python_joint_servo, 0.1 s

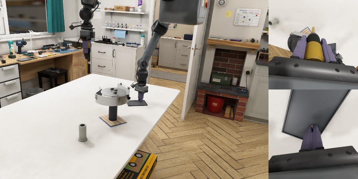R joints 47 37 -123 65 -23 -10 -130, 318 -342 16, 0 0 -100, 96 -29 0, 4. L joints 95 4 -113 70 -71 13 -9, 548 27 417, 0 0 -100, 25 -97 0, 36. Torso joints 688. Base. Camera -238 1133 652, 36 -87 -33, -91 -40 6
right.servo_j([0.826, 0.640, -2.153, 1.133, -0.408, -0.180, -2.267])
right.gripper.move(0.004)
left.servo_j([1.660, 0.078, -1.969, 1.217, -1.236, 0.220, -0.160])
left.gripper.move(0.036)
torso.move(0.688)
base.move(0.000, 0.000, 0.000)

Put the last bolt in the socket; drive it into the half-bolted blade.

right.servo_j([0.826, 0.639, -2.152, 1.130, -0.409, -0.177, -2.268])
right.gripper.move(0.001)
left.servo_j([1.661, 0.080, -1.967, 1.218, -1.236, 0.222, -0.160])
left.gripper.move(0.027)
